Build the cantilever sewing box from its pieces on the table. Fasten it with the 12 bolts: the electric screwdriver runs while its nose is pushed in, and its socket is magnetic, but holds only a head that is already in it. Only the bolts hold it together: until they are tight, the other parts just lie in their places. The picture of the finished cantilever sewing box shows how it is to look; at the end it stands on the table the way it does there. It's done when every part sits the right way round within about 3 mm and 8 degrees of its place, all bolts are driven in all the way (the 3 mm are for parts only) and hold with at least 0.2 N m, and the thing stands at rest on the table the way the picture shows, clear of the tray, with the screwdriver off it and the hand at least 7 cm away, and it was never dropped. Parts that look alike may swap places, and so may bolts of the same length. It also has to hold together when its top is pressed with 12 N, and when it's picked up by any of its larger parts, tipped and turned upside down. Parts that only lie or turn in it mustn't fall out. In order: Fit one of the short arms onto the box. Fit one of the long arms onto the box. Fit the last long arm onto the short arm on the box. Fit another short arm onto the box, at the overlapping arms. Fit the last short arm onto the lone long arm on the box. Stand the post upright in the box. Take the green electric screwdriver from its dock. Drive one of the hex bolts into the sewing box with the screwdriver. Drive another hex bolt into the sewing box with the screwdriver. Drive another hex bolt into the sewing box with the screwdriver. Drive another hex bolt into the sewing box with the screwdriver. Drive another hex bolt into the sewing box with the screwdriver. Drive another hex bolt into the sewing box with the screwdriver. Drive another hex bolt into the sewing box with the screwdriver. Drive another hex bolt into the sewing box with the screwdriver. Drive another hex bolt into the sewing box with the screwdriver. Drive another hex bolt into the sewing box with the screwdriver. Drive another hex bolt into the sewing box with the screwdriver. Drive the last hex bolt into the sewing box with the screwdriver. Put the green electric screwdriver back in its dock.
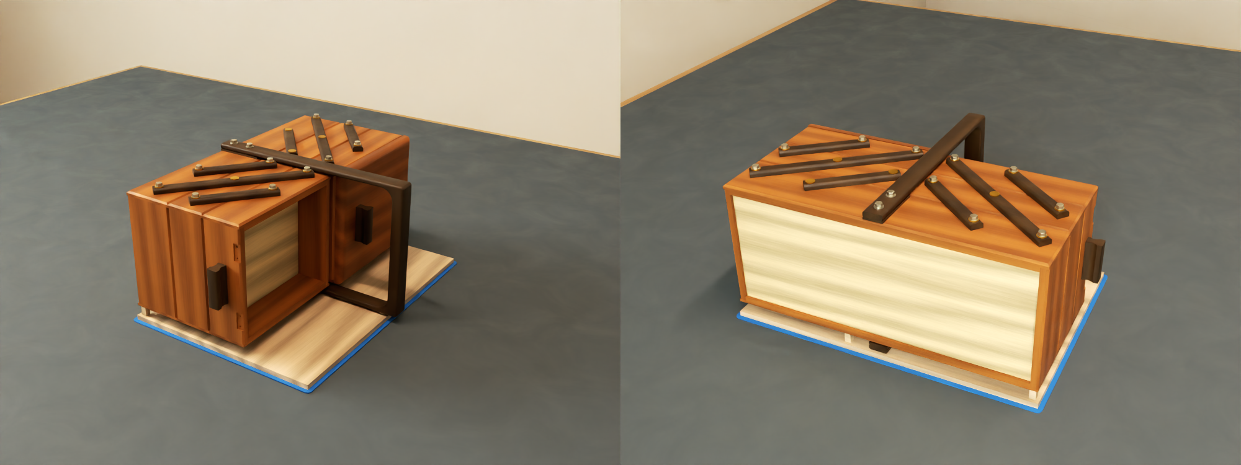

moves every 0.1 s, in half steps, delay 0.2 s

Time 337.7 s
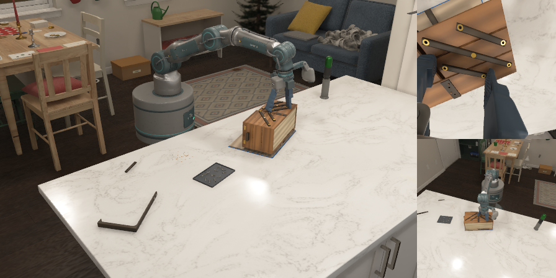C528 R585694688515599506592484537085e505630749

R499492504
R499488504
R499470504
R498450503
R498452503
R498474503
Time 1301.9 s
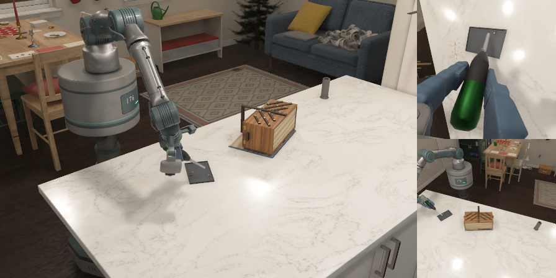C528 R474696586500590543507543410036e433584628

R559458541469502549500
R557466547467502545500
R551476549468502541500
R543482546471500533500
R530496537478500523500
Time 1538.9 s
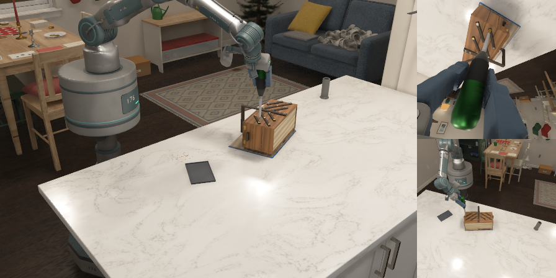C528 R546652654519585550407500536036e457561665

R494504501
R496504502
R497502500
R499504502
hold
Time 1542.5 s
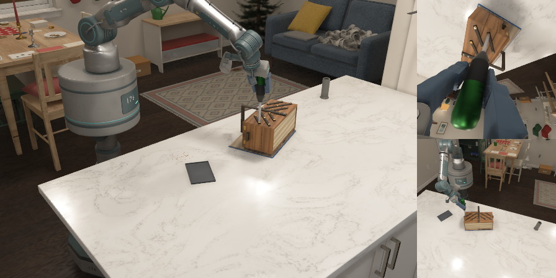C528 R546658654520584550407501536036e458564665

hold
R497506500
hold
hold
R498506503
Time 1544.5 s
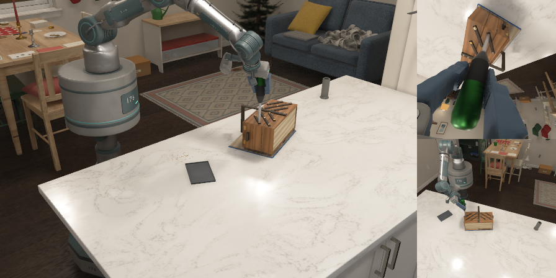C528 R546659653520584550407500536036e458564664

hold
hold
R497506500
hold
hold
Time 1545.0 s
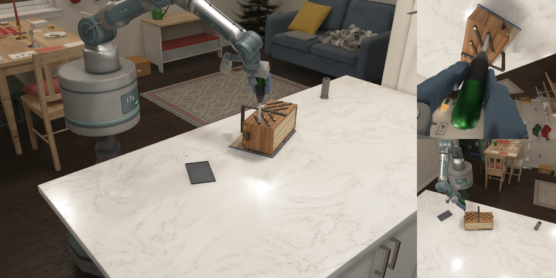C528 R546659654520584550407500536036e458564664

hold
hold
hold
hold
hold
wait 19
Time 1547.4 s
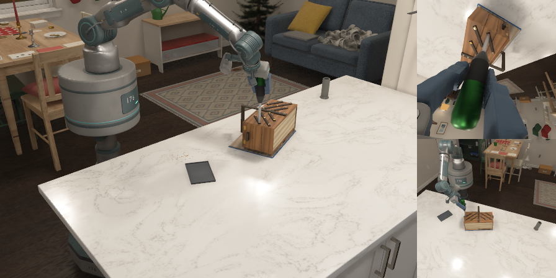C528 R546659654520584550407500536036e458564664

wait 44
R499502502
R499496502
R499490502
R497484500
R496472505
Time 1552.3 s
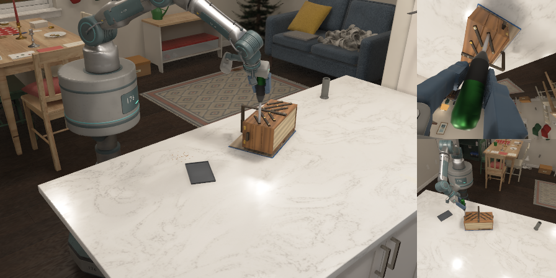C528 R546658654519584550407500536036e458564665

R496452512
R504440538500502500500
R515444563500504500500
R527454589500504500500
R531464600500506500500
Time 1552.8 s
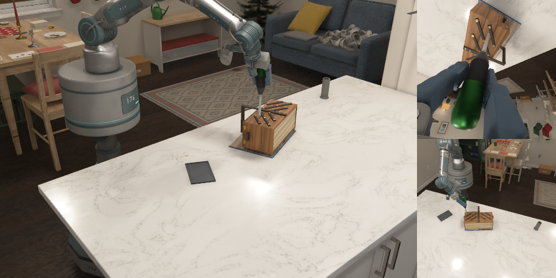C528 R547648660520585550407500538036e456557669

R531474607501506498500
R532482608501508498500
R532484608501508498500
R532488608500506500500
R533492604500506500500
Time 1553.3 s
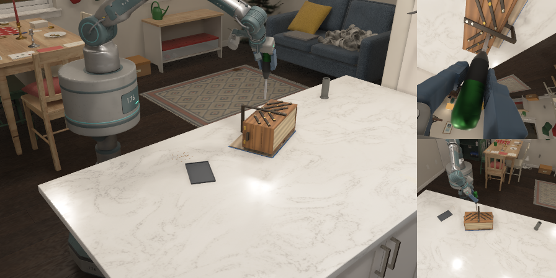C528 R556643686523585548410500543036e458551683

R533498604501508498500
R534506602501508498500
R533516601500508497500
R530532594500506497500
R526548586501506498500
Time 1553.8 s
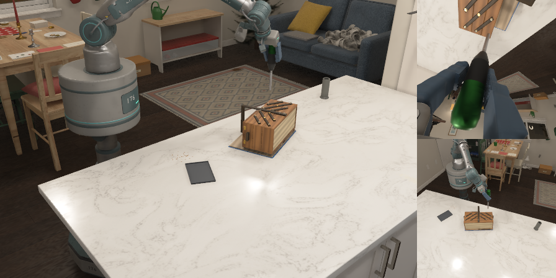C528 R565645713526585546413500549036e462552696

R520560564501506498500
R510564540
R501556516501504498500
R496542505
R496522499
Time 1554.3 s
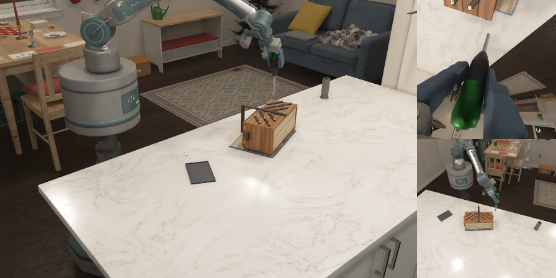C528 R570660728528584546415500552036e468560704

R496506499
hold
hold
hold
hold
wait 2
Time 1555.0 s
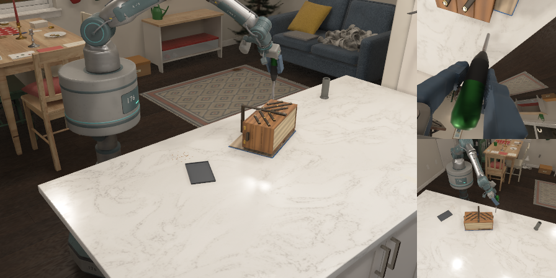C528 R570663728528584546415500553036e469561704

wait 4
B503504500
B510512500
B517522500
B524531501
B530539501
B535546501
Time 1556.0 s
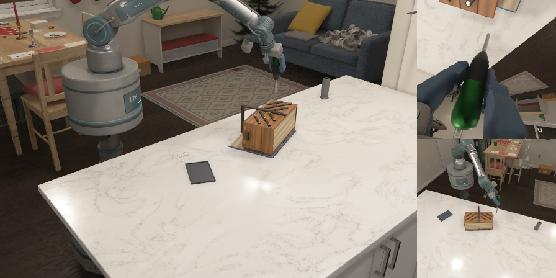C528 R576663731528584546415500553036e477562709

B539551500
B542555501
B544557501
B544557501
B543556501
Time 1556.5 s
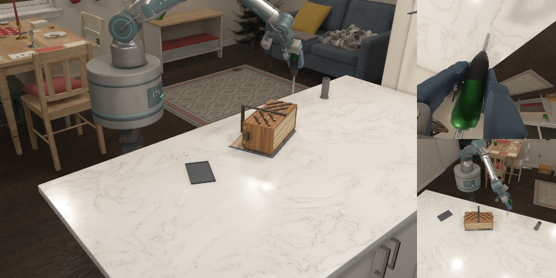C528 R602663749528584546415500553036e504561727

B540553501
B537548501
R494494498 B532542501
B527535501
B520526500
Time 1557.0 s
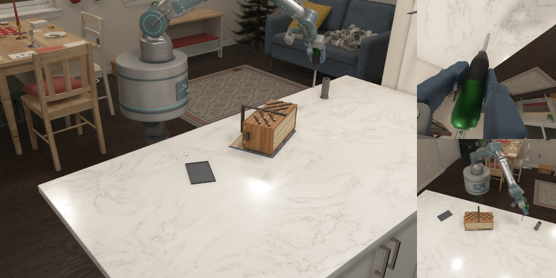C528 R631663768528584546415500552036e531561744

B513516500
B506507500
hold
hold
hold
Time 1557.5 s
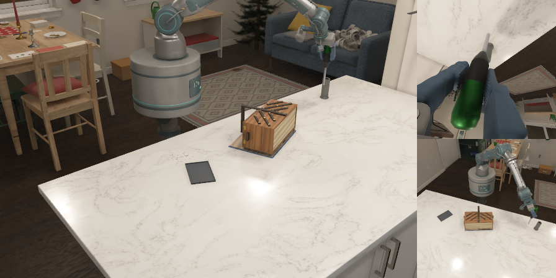C528 R641663774528584546415500552036e539561749

hold
hold
hold
hold
hold
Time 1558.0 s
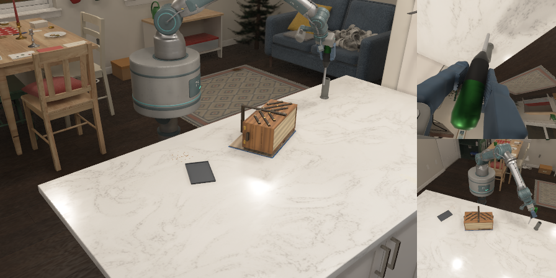C528 R641663774528584546415500552036e540561749

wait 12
R499492504
R506488522
R517484545500504500500
R526482566500506500500
R530482581498508499500
R534484592500508497500
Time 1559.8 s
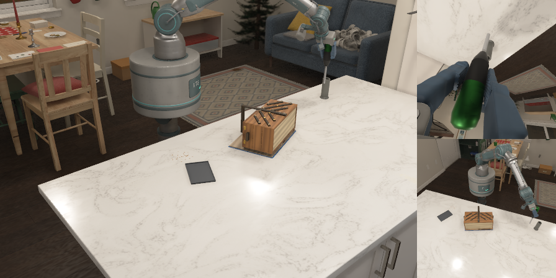C528 R643662780528584545416499554036e541563754

R534492592500508497500
R528516577501506498500
R520544554501506498500
R507572525
R498582506
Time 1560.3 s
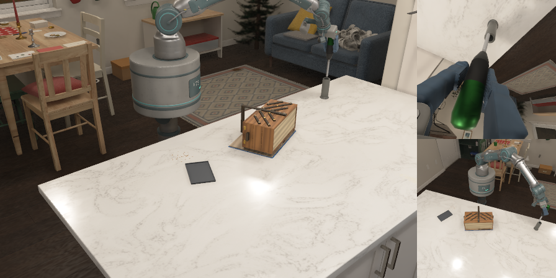C528 R652663802531585543419500559036e544572765

R492580497
R494566495
R495552496
R495534496
R494514498
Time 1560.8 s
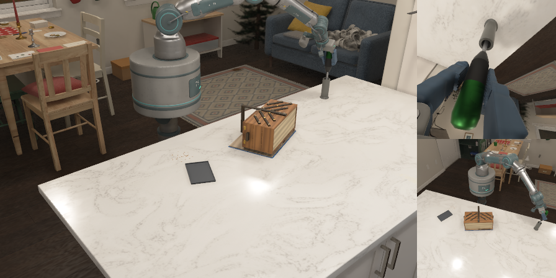C528 R652683804532585543420500560036e548584766

R497500498
hold
hold
hold
hold
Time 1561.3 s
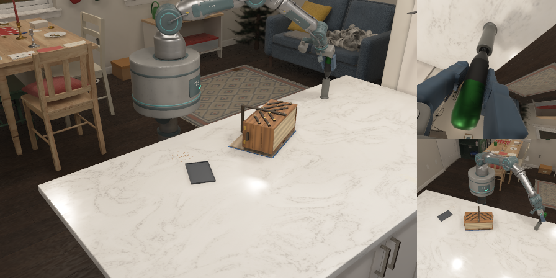C528 R653687804532585543420500560036e548585766

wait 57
R494496498
R494500498
R496502499
R498504499
R498502499
R496504499
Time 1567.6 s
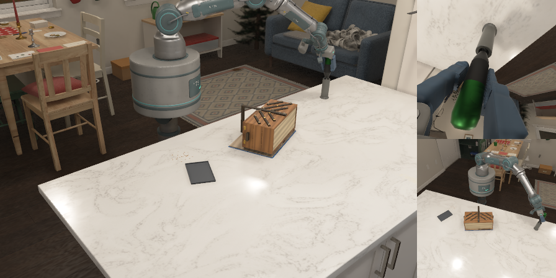C528 R652688804532585543420500560036e549586766

R494502498
R494502498
R495502496
R497502498
R497502498
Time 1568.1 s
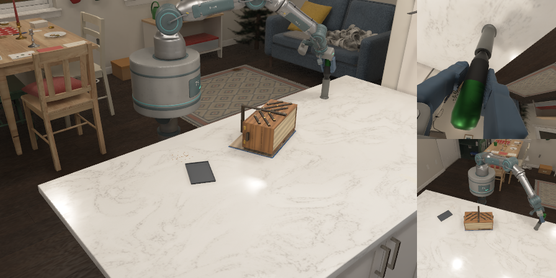C528 R652690804532585543420500560036e549588766

R497502498
R495502496
hold
hold
hold
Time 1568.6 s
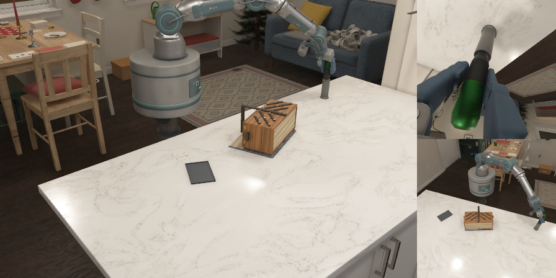C528 R652691804532584543420500559036e549589766

hold
hold
R495500496499500502526
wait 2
R495498496500500500500
R495496496
R489486495
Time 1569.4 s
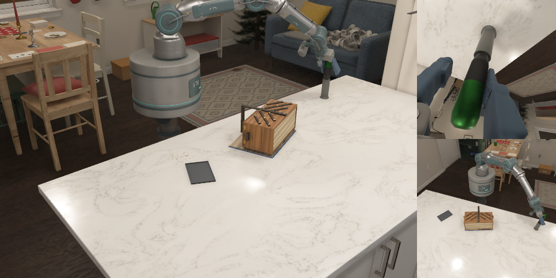C528 R652692804532585543420500559062e549589766

R483472493
R476454485
R471444476
R468432469
R469428468
